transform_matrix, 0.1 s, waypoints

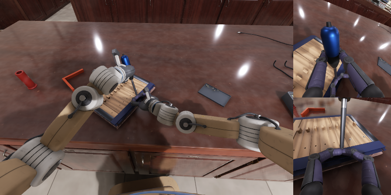R 543 -22 30, 80 44 -41, 48 -88 0, 0, tips 0 -7 129, 0 5 130. L 594 -17 170, 81 -38 -45, -23 -91 36, 14, tips 0 -9 150, 0 -40 157. Base. Head -8 50. Camera 103 -11 544, 63 -9 -77, -14 -99 0
right matrix: 0.358 0.482 0.800 0.543 0.198 -0.876 0.440 -0.022 0.912 0.001 -0.409 0.030; gripper: 0.000; thumb: 0.000 -0.007 0.129; index: 0.000 0.005 0.130
left matrix: 0.548 -0.225 0.806 0.594 0.186 -0.906 -0.379 -0.017 0.816 0.357 -0.455 0.170; gripper: 0.014; thumb: 0.000 -0.009 0.150; index: 0.000 -0.040 0.157
base: 0.000 0.000 0.000
head: -0.138 0.874

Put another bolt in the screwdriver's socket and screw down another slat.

right matrix: 0.359 0.482 0.799 0.543 0.202 -0.876 0.438 -0.022 0.911 0.004 -0.412 0.030; thumb: 0.000 -0.005 0.129; index: 0.000 0.000 0.126
left matrix: 0.552 -0.222 0.803 0.592 0.186 -0.907 -0.378 -0.018 0.813 0.358 -0.460 0.164; gripper: 0.000; thumb: 0.002 -0.058 0.109; index: -0.003 0.026 0.140
base: 0.000 0.000 -0.001
head: -0.137 0.874
